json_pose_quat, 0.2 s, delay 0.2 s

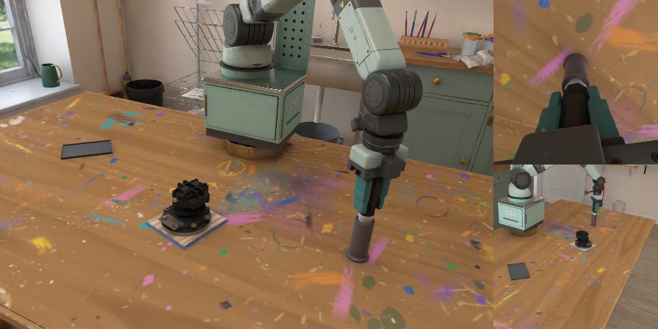R 377 419 133, 0 1 -100, 76 -65 0, 30. Camera 1057 463 545, -80 -37 -47, -43 90 3
{"arm": {"position": [0.377, 0.419, 0.133], "rotation": [0.002, -0.909, -0.418, -0.001], "gripper": 0.030}}

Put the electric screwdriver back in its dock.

{"arm": {"position": [0.376, 0.419, 0.133], "rotation": [0.002, -0.909, -0.418, 0.000], "gripper": 0.058}}
